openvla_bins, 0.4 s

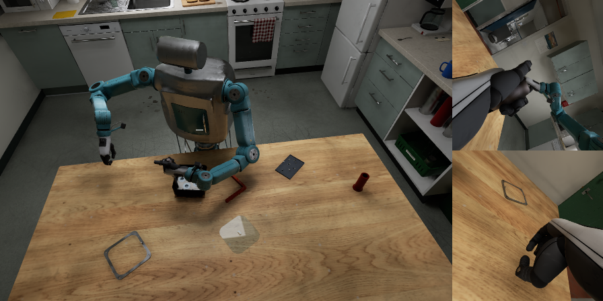R -572 52 1313, 3 67 75, -7 74 -66, 5, tips 18 32 106, 18 62 108, 6 43 74. L -279 17 1195, -47 -80 36, 88 -44 19, 0, tips 64 -96 78, 21 -30 71, 5 -30 62. Base. Camera 1902, -3 -67 -75

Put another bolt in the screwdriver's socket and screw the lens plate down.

128 128 128 128 128 128 14 128 128 128 128 128 128 128 128 128 132 130 124 135 124 133 0 128 128 128 128 128 128 128 128 128 128 128 128
